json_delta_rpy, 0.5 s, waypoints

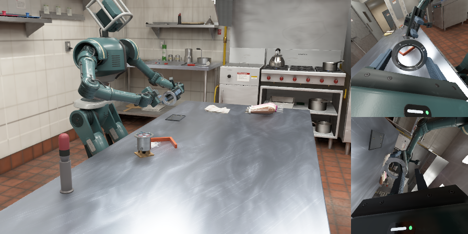R 376 -32 206, -2 100 -1, -65 -1 76, 29. L 417 61 171, 3 -99 -12, -83 4 -56, 90. Base. Camera 1110 -1877 553, -31 92 -24, 95 32 1

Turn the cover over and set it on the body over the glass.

{"right": {"position": {"x": 0.0, "y": -0.1, "z": -0.1}, "rotation": {"roll": 0.0, "pitch": 0.1, "yaw": 0.0}}, "left": {"position": {"x": -17.3, "y": -44.8, "z": 12.0}, "rotation": {"roll": -7.4, "pitch": -5.9, "yaw": -0.4}, "grip": 0.76}}
